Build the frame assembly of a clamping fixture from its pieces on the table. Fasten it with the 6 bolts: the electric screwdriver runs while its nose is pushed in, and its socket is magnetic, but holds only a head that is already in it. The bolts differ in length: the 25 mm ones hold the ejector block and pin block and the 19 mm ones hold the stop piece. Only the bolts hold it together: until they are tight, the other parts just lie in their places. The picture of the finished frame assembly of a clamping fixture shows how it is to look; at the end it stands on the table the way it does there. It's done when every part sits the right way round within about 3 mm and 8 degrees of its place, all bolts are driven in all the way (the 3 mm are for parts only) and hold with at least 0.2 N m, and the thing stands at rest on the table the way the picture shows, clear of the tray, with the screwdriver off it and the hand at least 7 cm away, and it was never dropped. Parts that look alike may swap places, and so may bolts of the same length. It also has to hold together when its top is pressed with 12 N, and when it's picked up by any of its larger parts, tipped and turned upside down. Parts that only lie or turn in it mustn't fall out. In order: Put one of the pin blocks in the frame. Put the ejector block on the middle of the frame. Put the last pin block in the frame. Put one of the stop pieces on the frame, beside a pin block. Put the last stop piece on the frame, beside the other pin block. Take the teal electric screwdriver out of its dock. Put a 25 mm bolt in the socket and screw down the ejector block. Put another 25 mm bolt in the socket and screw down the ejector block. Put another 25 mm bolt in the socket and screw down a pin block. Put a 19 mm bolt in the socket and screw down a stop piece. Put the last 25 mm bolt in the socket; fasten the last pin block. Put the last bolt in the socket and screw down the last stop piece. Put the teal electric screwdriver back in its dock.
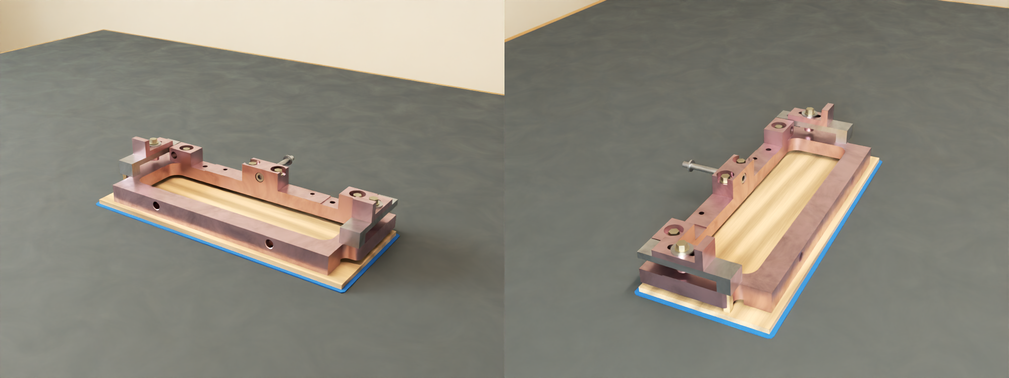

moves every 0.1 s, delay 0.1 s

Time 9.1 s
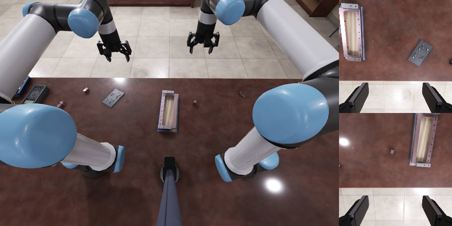C560 R541623408500600500400500501085 L437627399501600500400501501086

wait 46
L498501500500499500463
L492504501499498500500
L484509503499496500500
L475516505498493500500
L468522507498491499500
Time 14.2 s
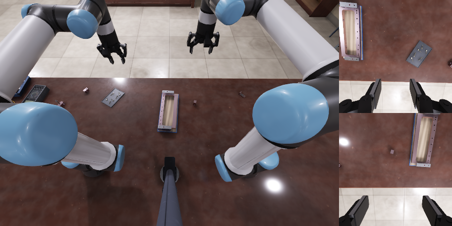C560 R541623408500600500400500501085 L434629399501600499400501497048

L462527508497489499500
L459527508497488499500
L458526509497488500500
L459525510497489500500
L459526511497489499500
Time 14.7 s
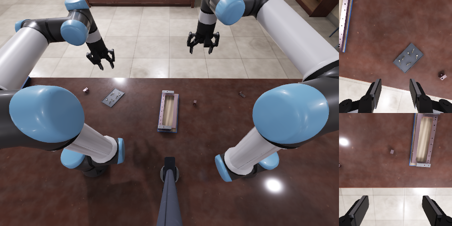C560 R541623408500600500400500501085 L413642404504600494403502477049

L457528511497488499500
L458527511497488500500
L459527510497488500500
L457528510498488499500
L457528509498488499500
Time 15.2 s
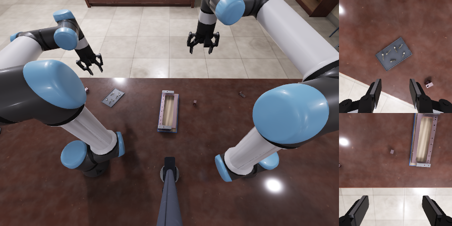C560 R541623408500600500400500501085 L391657409508599489410502456049

L458528509497489499500
L459528510497489499500
L459528510498488499500
L459527510498488499500
L459527510497488499500
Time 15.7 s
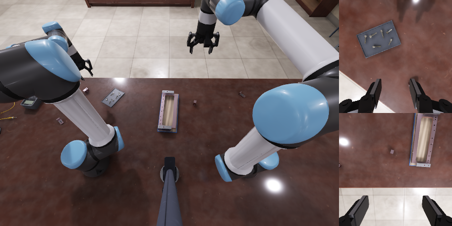C560 R541623408500600500400500501085 L368672414514598486422502437049

L461527509497489499500
L462528509498489499500
L468527507499491499500
L476525504499493499500
L485521503499495499500
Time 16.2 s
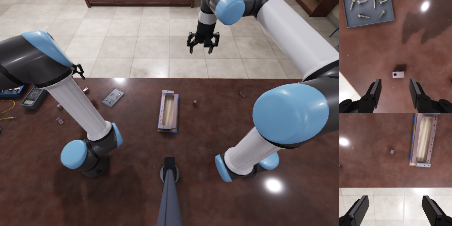C560 R541623408500600500400500501085 L347687419520597485436501423049

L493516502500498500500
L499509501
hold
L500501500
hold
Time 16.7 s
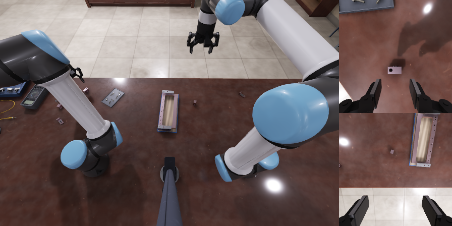C560 R541623408500600500400500501085 L343694420521597485440501420049

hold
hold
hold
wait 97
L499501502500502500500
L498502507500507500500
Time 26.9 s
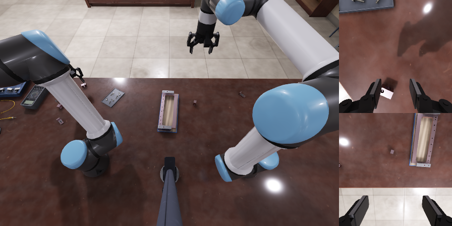C560 R541623408500600500400500501085 L343694420521597485440501420049

L495505514500515500500
L491508522500523500500
L489510524500524500500
L492508520500519500500
L495504513500513500500
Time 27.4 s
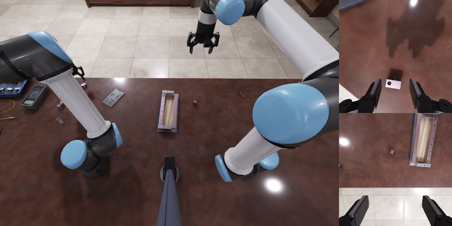C560 R541623408500600500400500501085 L339698428516597480419501442049

L497502506
L499500502501501501500
hold
hold
hold
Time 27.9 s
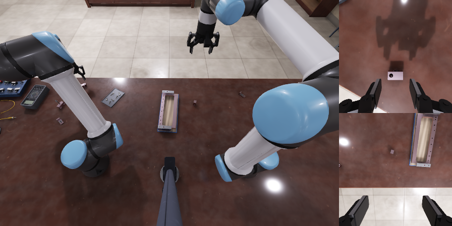C560 R541623408500600500400500501085 L338699432513597478413501451049

L500500500
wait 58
L500502500
L500505500
L501510499
L501514499
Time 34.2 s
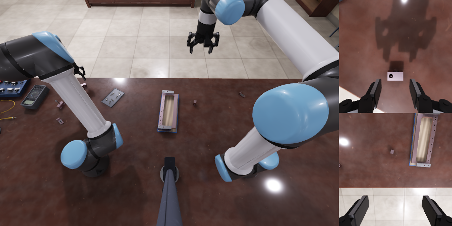C560 R541623408500600500400500501085 L338700432513597478413501451049

L501516498
L502516497
L502513497
L501508498
L500504499
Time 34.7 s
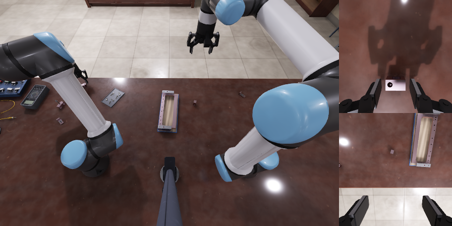C560 R541623408500600500400500501085 L339708431513597478413501451049

hold
L500501500500500500460
L500500500500500500460
L500500500500500500460
L500500500500500500490
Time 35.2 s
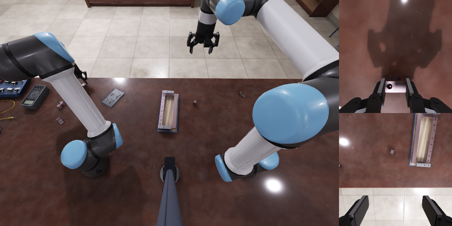C560 R541623408500600500400500501085 L339709430513597478413501451032

L500500500500500500490
L500500500500500500490
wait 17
R498502499501498501500 L501497500
R495505497503494503500 L501492500
R489509494506488507500 L506486498499499499500
R483514492509481510500 L514483496499498499500
R479518489512475512500 L526482492499497498500
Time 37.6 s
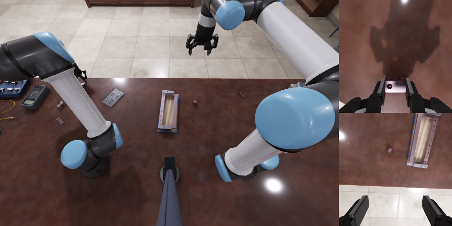C560 R540624407497600503400497494085 L339706430513597478413501451032

R476520487515472514500 L537483488498495497500
R475521486517470514500 L544485485497493497500
R475522486519470513500 L549486484496492497500
R475521486521470512460 L551487484496492497500
R475520487522470511460 L550487485496493497500
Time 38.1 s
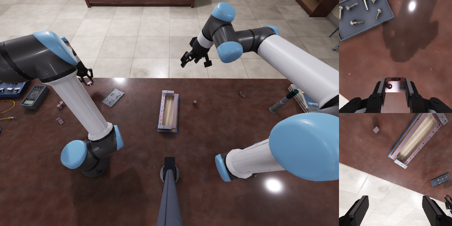C560 R526636401466592520421484441085 L360697424520595476419502442032

R476519488523471509462 L549487485495493497500
R477520488524473508500 L549487486495493497500
R478520488526473508500 L550488486494493497500
R478520487527474508500 L550488486494493498500
R478520487527475507500 L550488485493492498500
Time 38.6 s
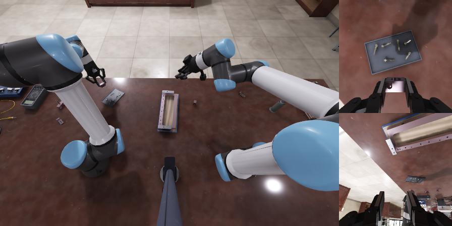C560 R513646394439573531464509407038 L387690416527592471427500432032

R479519487528476506500 L549488485493492498500
R479519487529476505500 L548487485493493498500
R477519487530477505500 L548486487493493498500
R477519488529478505500 L548486488493493499500
R477518489528480505500 L549487487492493500500
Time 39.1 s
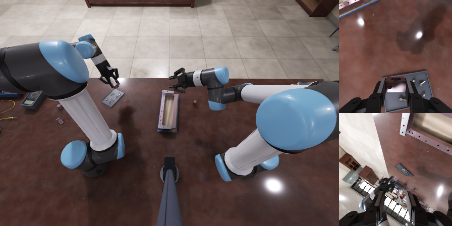C560 R502656387419550532502556418038 L414683407533587464437492423032

R477517492524484504500 L550487486491493500500
R477515496518488503500 L549487486491493500500
R479512500511492503500 L550487486491493500500
R483508502 L552488485491493500500
R490504502501499501500 L551488484491494501500
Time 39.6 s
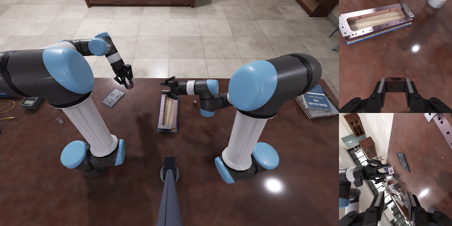C560 R490664384410535526517583447038 L441676400537581455448478418032

R496502501 L549487484491494502500
L547487485491494502500
L543487486491494501500
L535489489493495501500
L524494493495497501500
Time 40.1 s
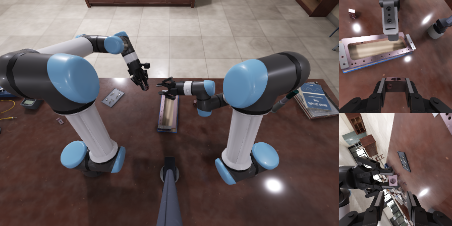C560 R487665384409534525517584448038 L467669391539575446458463417032

L514498497497498500500
hold
hold
hold
L500499500
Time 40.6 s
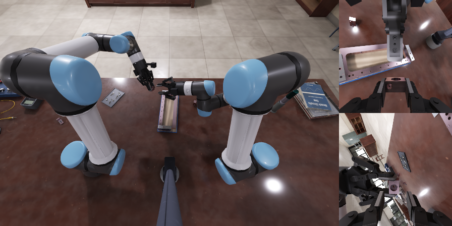C560 R487665384409534525517584448038 L474668389540572444461458418032

hold
hold
hold
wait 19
R498500501
R495500502
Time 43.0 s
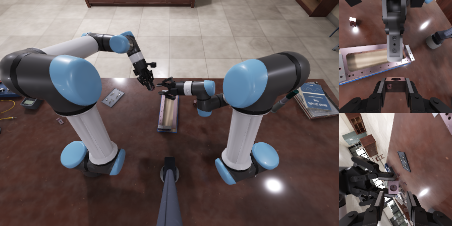C560 R487665384409534525517584448038 L474667389540572444461459418032

R490502503
R486503504500500499500
R484504505
R485504504
R488505504
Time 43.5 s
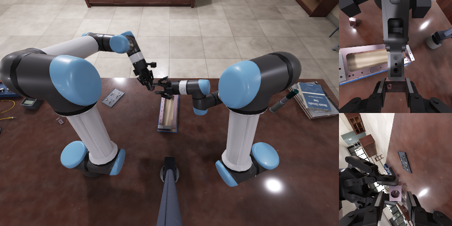C560 R481666386410535525518584448038 L474667389540573444461459418032

R492503502
R496502501
R499500500500501500462
R500500500
hold
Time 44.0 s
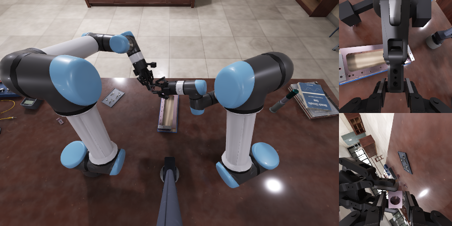C560 R477668387410535526517584448022 L474667389540572444461459418032

hold
L500500500
hold
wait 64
L500500500500500500517
hold
